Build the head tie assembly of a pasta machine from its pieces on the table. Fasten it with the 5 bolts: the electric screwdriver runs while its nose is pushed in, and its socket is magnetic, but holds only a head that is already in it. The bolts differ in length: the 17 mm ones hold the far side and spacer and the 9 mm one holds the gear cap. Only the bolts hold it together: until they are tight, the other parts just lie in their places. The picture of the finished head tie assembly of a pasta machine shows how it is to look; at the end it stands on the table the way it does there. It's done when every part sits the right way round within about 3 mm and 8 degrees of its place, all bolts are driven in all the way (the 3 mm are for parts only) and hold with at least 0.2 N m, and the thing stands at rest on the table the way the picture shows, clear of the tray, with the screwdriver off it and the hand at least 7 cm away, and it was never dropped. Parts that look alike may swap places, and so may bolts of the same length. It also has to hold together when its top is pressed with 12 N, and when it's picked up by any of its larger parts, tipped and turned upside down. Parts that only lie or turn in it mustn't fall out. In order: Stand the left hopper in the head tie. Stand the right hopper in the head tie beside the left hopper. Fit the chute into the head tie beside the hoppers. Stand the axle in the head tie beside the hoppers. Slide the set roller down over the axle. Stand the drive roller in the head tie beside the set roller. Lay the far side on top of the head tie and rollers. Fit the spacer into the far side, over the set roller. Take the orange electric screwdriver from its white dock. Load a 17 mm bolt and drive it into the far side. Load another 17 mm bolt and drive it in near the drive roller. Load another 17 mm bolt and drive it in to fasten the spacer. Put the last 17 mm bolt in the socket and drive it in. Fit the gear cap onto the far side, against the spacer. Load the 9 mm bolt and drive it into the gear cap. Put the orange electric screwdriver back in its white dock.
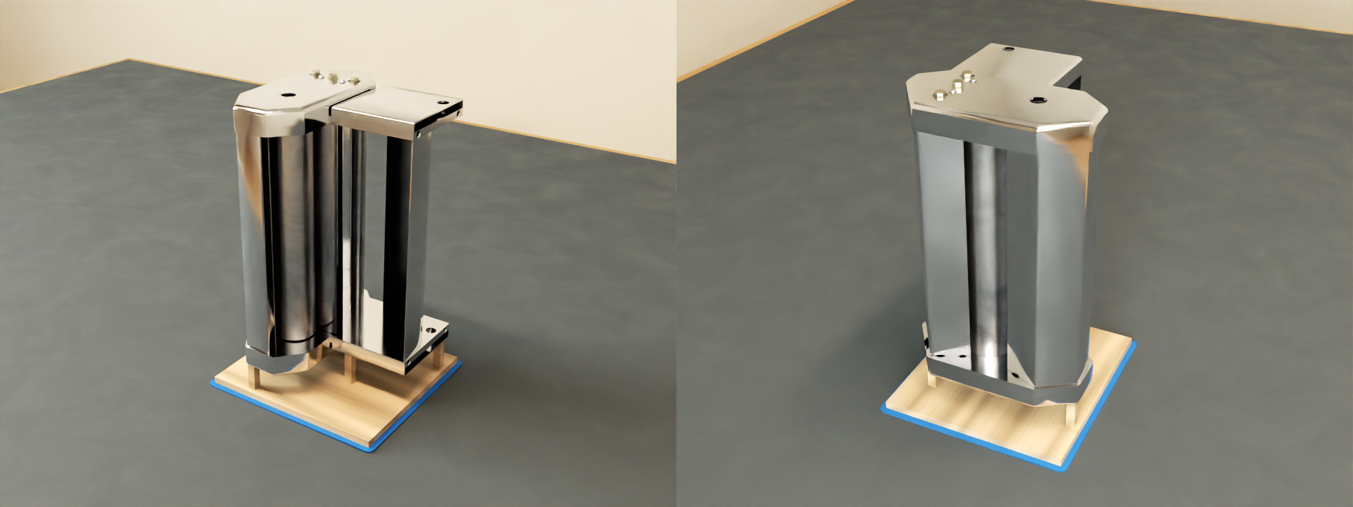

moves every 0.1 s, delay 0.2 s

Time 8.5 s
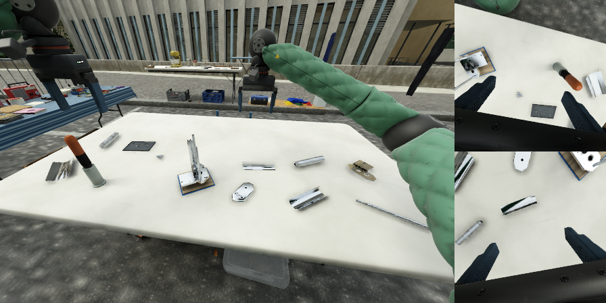C534 R529551398501600501401501515110e627547338 L400535354500600500401500516110e313536284

R501499499 L501498499
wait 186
R501497498 L501497498
R501493498 L501494498
R501488499e496491502 L501488499e501489502
R501483499 L501482499e500481502
R501477498e497480502 L501477498e500477502
R501474498e496478503 L501475498e500476503
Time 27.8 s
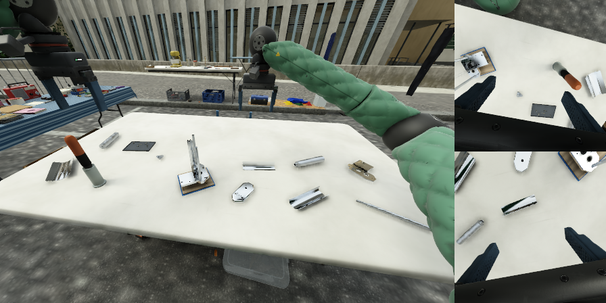C534 R529550398501600501401501515110e627546337 L400534353500600500401500516110e314535283

R500471499e496474503 L501470499e501472503
R500467499e496470503 L501467499e501467503
R501465499e497468503 L501464498e500465503
R501465498e497468503 L501464498e500465504
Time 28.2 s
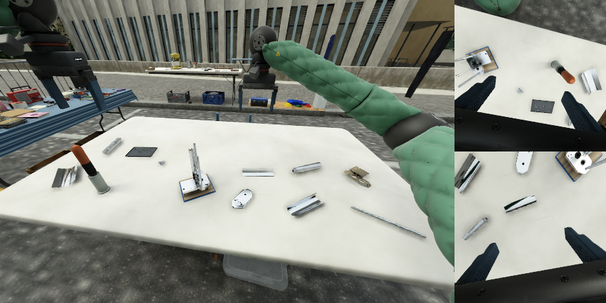C534 R529549398501600501401501515110e627545337 L400533353500600500401500516110e314534283

R501463499e497467503 L501462499e499462505
R501463499e497467504 L501463499e498462505
R501465498e497468505 L501465498e497464506
R501466498e498470505 L501467498e496465506
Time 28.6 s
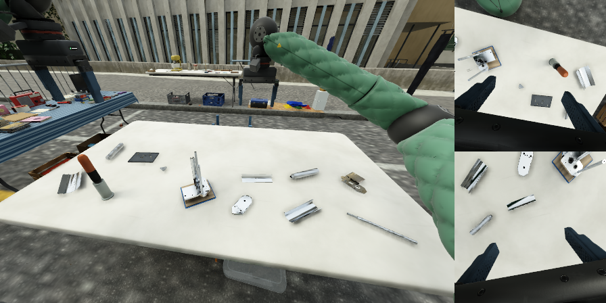C534 R529544398501600501401501515110e627540337 L400528353500600500401500516110e314529283

R501470499e498474506 L501471498e496468507
R501474499e498476506 L501473499e495471508
R501479499e499482506 L501479499e495476508
R501483499e498486507 L501483498e494480508
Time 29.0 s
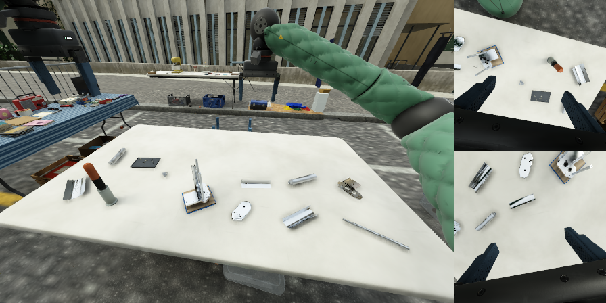C534 R529540398501600501401501515110e626536336 L400523353500600500401500516110e315526282

R501489498e498492506 L501488498e495486507
R501494498 Le495492507
Re497501505
L501498498e498498505
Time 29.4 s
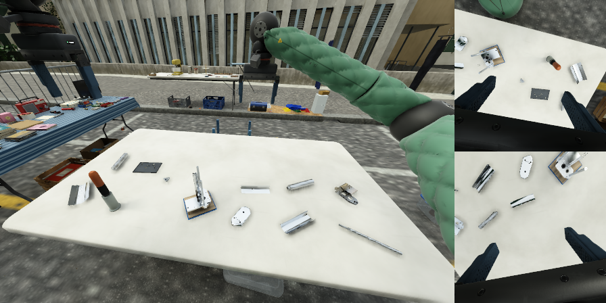C534 R529543398501600501401501515110e627539336 L400527353500600500401500516110e315528282

hold
hold
hold
hold
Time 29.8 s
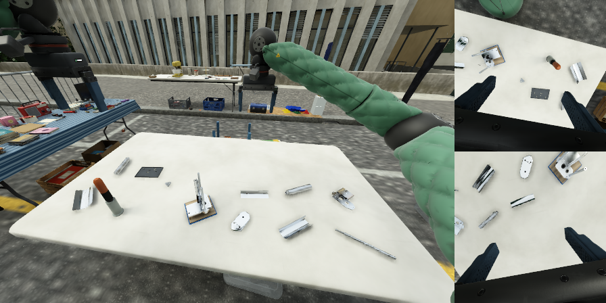C534 R529551398501600501401501515110e627546337 L400535353500600500401500516110e313535283

hold
hold
B498502500
B493509500
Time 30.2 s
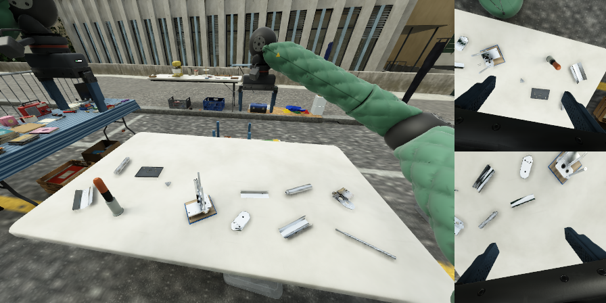C534 R529551398501600501401501515110e627546337 L400534353500600500401500516110e313535283

B487519500
B481527500
B475534500
B470541500
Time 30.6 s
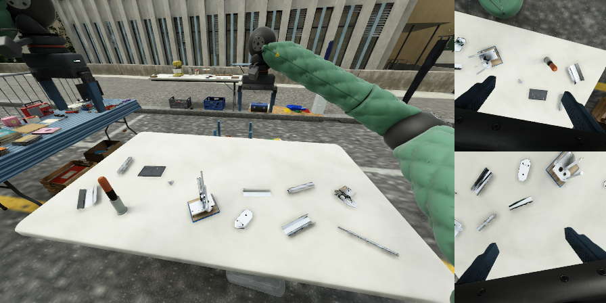C534 R528551397500600501401500515110e627545337 L399534352500600500401500515110e313536282

B467545500
B467546501
R503500500 B468544501
B470541500
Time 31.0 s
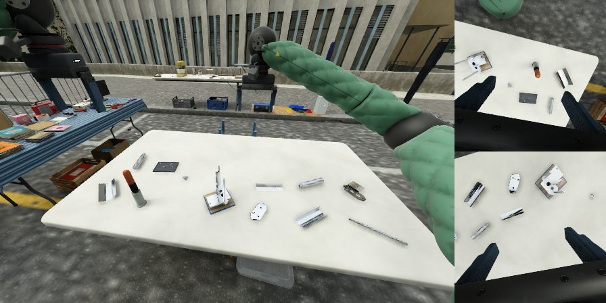C534 R528550397501600501401501515110e630545338 L400534353500600500401500515110e316536284

B474536500
B480527501
B486519501
B493509500
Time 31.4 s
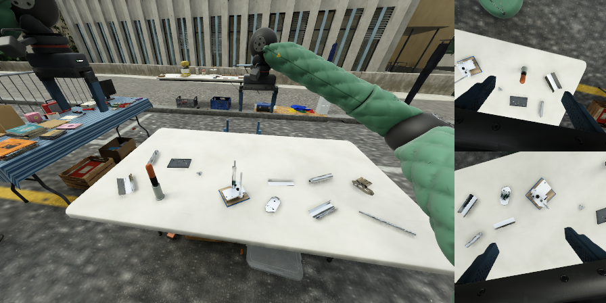C534 R530550398501600501401501515110e631546338 L401534353500600500401500516110e317535285

hold
hold
hold
hold
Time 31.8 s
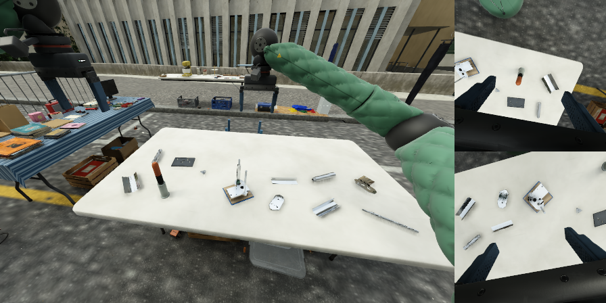C534 R530551398501600501401501515110e629546337 L402534354500600500401500516110e314535284

hold
hold
hold
hold
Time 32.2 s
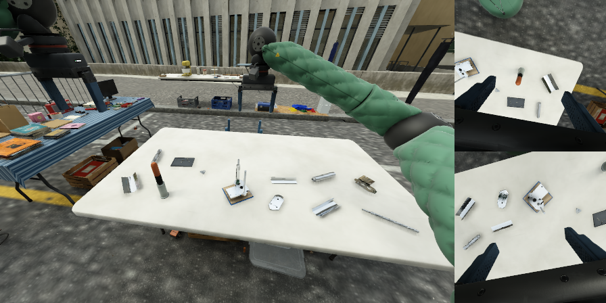C534 R529550398501600501401501515110e627545337 L400534353500600500401500516110e313536283

hold
hold
hold
hold
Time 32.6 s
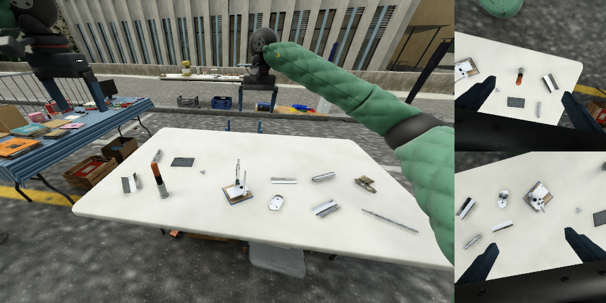C534 R529551398501600501401501515110e627546337 L401534353500600500401500516110e313535283

hold
hold
L502499500
L503500503502500500500
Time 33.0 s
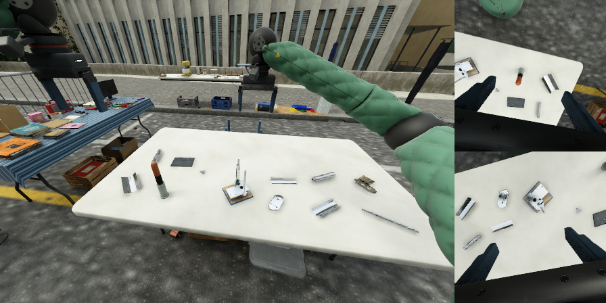C534 R529551398501600501401501515110e627545337 L400534353500600500401500516110e314535283

L505501507503500500500
L506502510504500499500
L507503514506500499500
L509505518507501499500
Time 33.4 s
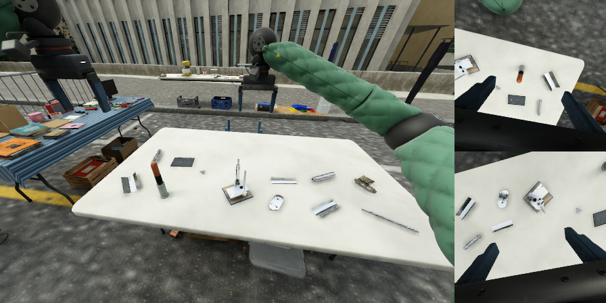C534 R529551398501600501401501515110e627546337 L402535356500600503401500516110e314535283

L511506522508501500500
L511506526510501500500
L512506529512502499500
L513506533513503499500e505497510
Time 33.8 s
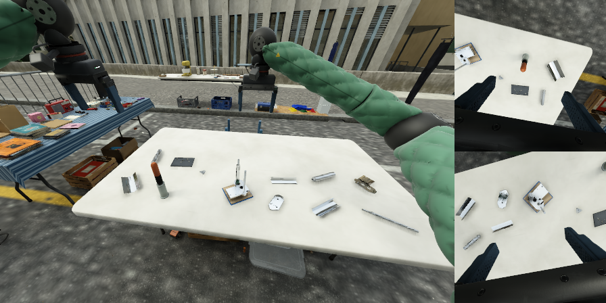C534 R529551398501600501401501515110e627546337 L405538365501599514401499516110e315535286

L515506536515504500500
L517505539516505501500
L518505541517506501500
L519504543519507501500e506498515
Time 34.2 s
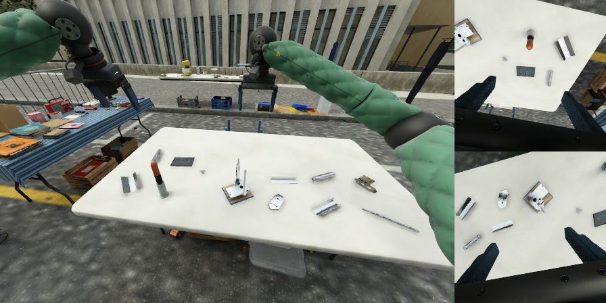C534 R529550398501600501401501515110e627545337 L411541381503594533402496521110e316533290

L521502543520509502500
L524501542521510503500
L526501542522512504500
L530498540523514504500e509500518
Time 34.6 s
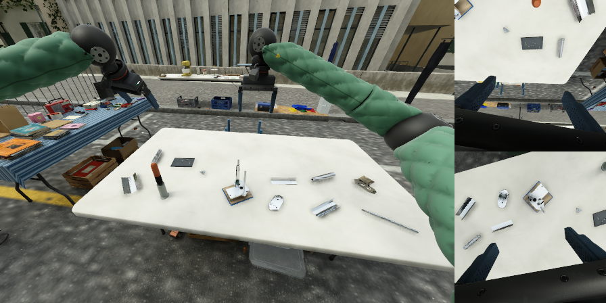C534 R529551397501600501401501515110e627546336 L420544400506582557406486530110e319533296

L534497538524516505500
L537496532524517507500
L541495528524519508500
L544492523526521508500e511505520
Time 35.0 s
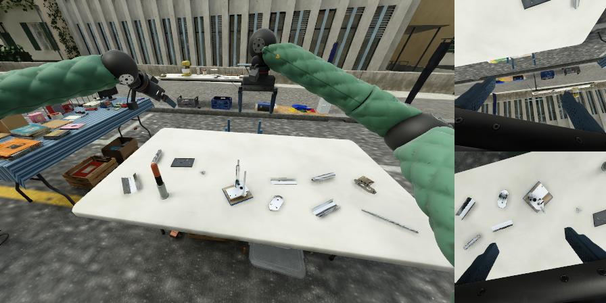C534 R529552397501600501401501515110e627546336 L433544418516559579415467542110e322534302

L544487517527522509500
L543480510528523511500
L543475504530524512500
L542475497531523513500e509515516
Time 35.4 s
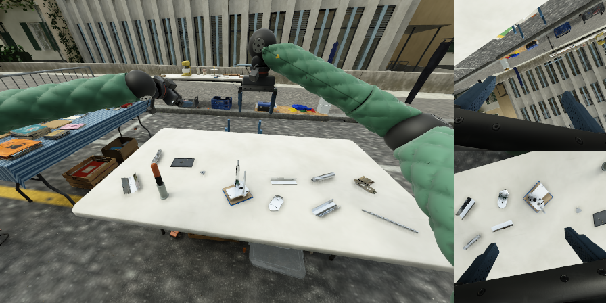C534 R529552397501600501401501515110e627546336 L452540428537530588437439548110e326536310

L542479491532523515500
L540484485532523515500
L540490478532523516500
L537499473532523518500
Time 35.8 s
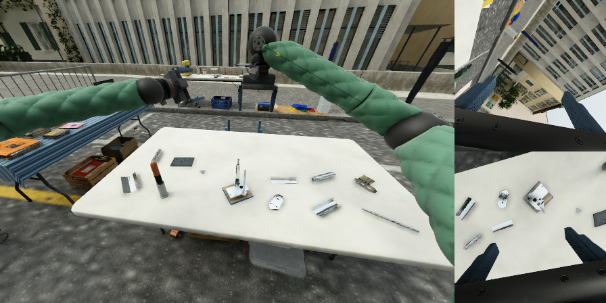C534 R529550397501600501401501515110e627545336 L471530426564502577468410529110e329539315

L534507470531523519500
L531515468531522519500
L528523467531522519500
L523530468530522520500e510526515
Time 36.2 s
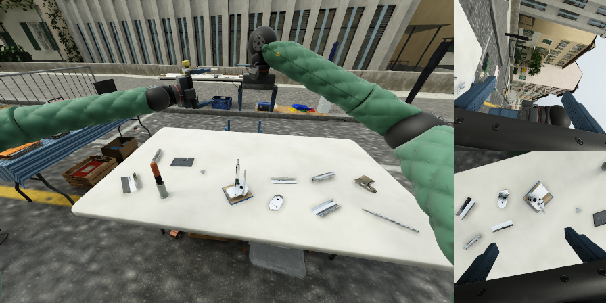C534 R529550397501600501401501515110e627545336 L486531414587492549498401489110e332544319

L517534470528521520500
L511538472528520521500e509521511
L505536475527519521500e508518510
Re496501502 L498533480527518522500e507511509
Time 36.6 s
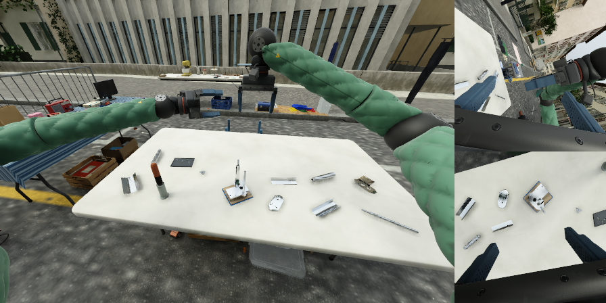C534 R528551397501600501401501515110e627545336 L495547401598505519515418445110e334553323

L492527486526516522500e506503507
Re498500502 L487525490524514522500e505500506
L482525495523514523500
L479521500522513523500e505497506
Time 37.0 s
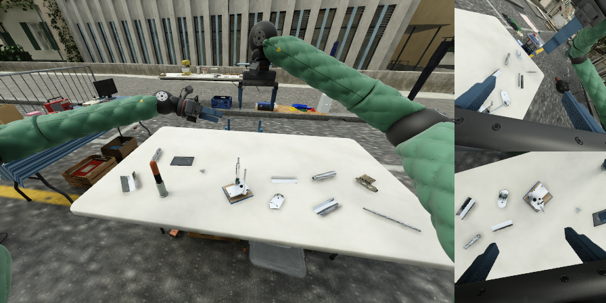C534 R528547397501600501401501515110e627542336 L492558394594533501518453413110e335552324

L476524503519511523500
L474518508517509522500e505501506
L473514510516509521500
L473513510514508520500e505500506
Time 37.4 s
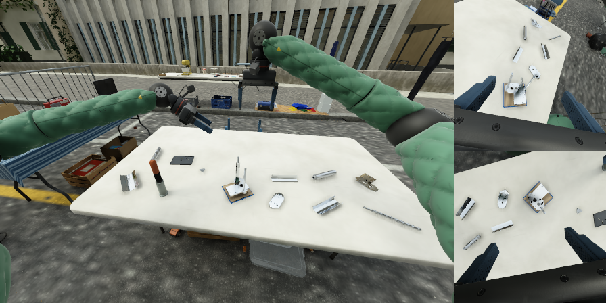C534 R528547397501600501401501515110e626543336 L482568395578563501510489401110e335551325

Re498499502 L472509511513506519500
L473508511511505518500e504500506
Re497501503 L474505510510504517500
L476506509508503516500e505505506
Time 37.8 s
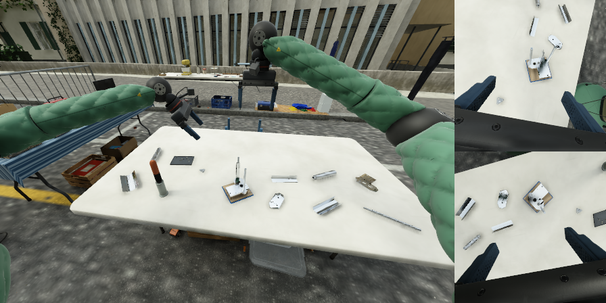C534 R529548397501600501401501515110e627544336 L469576401557582509499512401110e336551324

Re495505503 L478502510507503514500
L481499509506502512500e505501506
L483497506505501511500
L486500504504501509500
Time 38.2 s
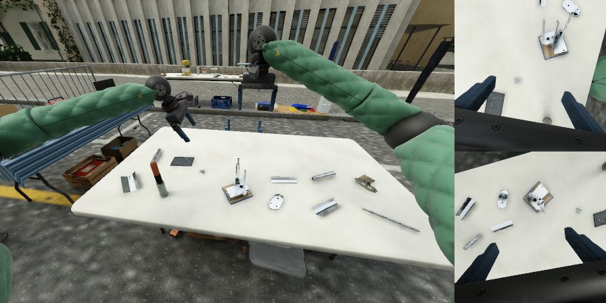C534 R528550397501600501401501515110e627546336 L458579406539591517490523403110e336552325

L489496505504501507500
L492498503502501505500e504504505
Re497501502 L495498501501500503500
Le504504505
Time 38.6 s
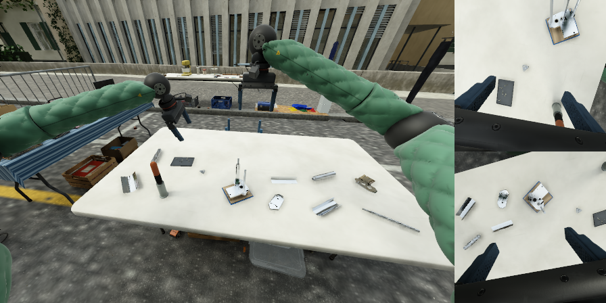C534 R529549397501600501401501515110e627544336 L452579408527594522486527405110e336550325

hold
hold
hold
hold
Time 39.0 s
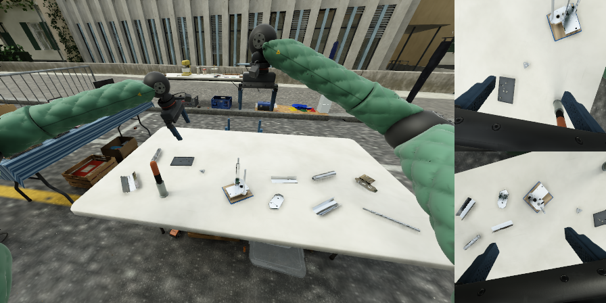C534 R529549397501600501401501515110e627544336 L451578409526594523485527405110e336550325

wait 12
R501499498500500500497
R506505499500503501500e504500498
R514514501500508502492e514497491
R522525502500514503500e525492484
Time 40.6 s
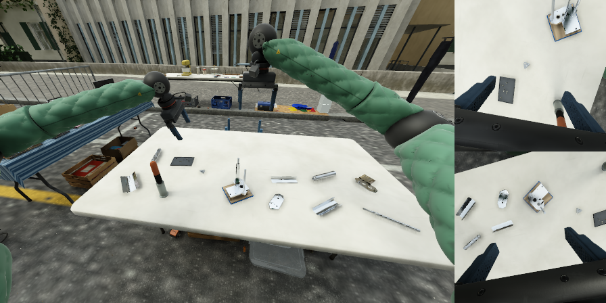C534 R529549397501600501401501516110e627544336 L451578409526594523485527405110e336550325

R528534503500518504494e531488478
R530536503500520505500e530496479
R531541504499522505494
R532542506498522505500
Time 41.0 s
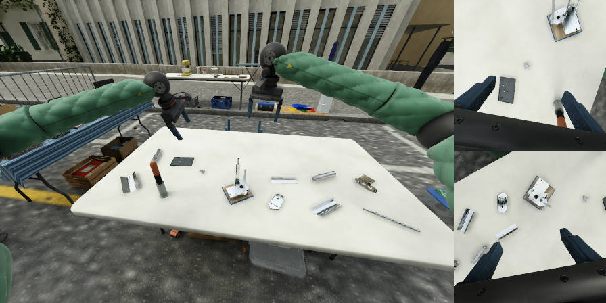C534 R538562399496600501407496538096e638539328 L451578409526594523485527405110e336550325

R532543505498521505494
R532541505498522505500
R531540506497522505494e517524485
R530540507497522505500
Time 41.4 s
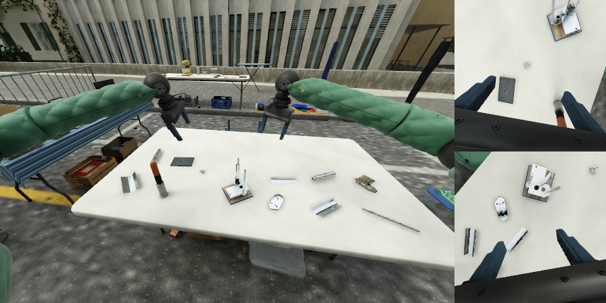C534 R552582401489599501426491566084e650549319 L451579409526594523485527405110e336551325

R528540506497521505494
R529540505497521505500
R531541504496521504500
R533542504495521505500 L501498499
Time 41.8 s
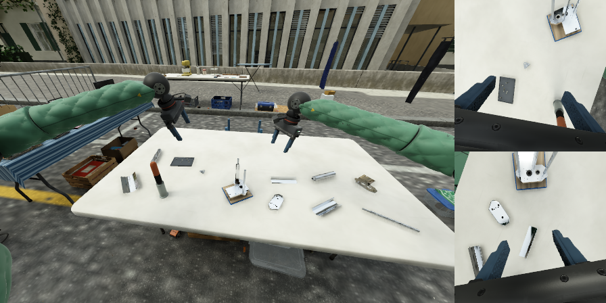C534 R565601404481598500453491588072e658559311 L451579409526594523485527405110e335551325

R533541505495521505500
R530537505495519504500e506518490
R528534505495518504503
R521525504497514503500
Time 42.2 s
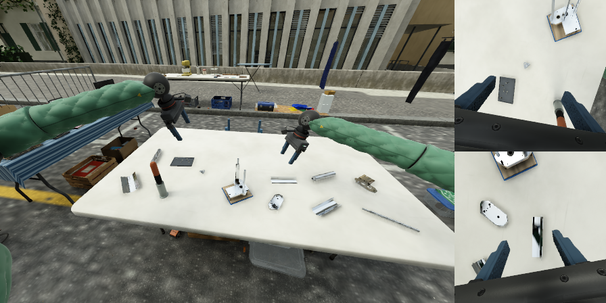C534 R579619407475597500484496599072e664569303 L450578409526594523485527405110e335551325

R515515502498509502500
R507507500499505501496
R502501500
hold
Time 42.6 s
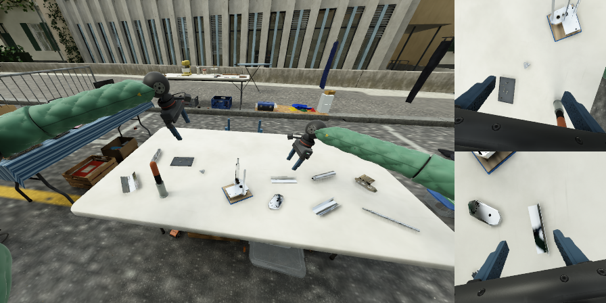C534 R587629408470595500502500600075e667573298 L450578409526594523485527405110e335550325

hold
hold
hold
hold
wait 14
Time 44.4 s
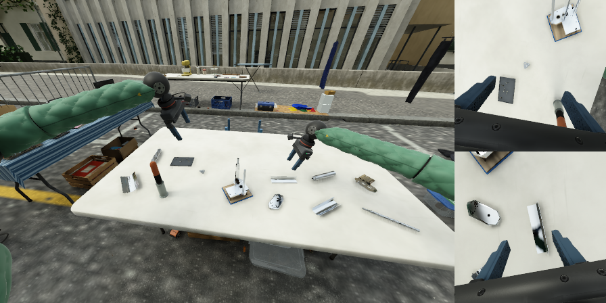C534 R587629408470596501503500600070e667574298 L450578409526594523485527405110e335550325

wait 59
R499504501499500498486
R495515504496499494500
R491526508493499491475
R489532512492499488500
R488533513492499486489
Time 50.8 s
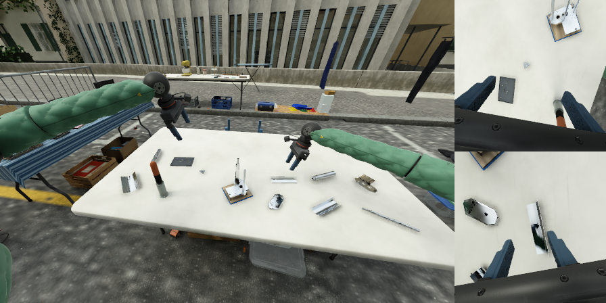C534 R585634410476597496502505600046e665574302 L450578409526594523485527405110e335551325

R489530512492499487500
R490528509493499490500e463506533
R494526504496499493500
R498523499498499495500
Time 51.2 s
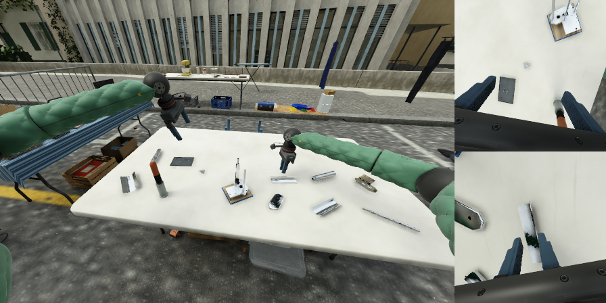C534 R581649416494598483503517598026e651577316 L450578409526594523485527405110e335550325

R500519497
R501513497
R501509497
R500506497
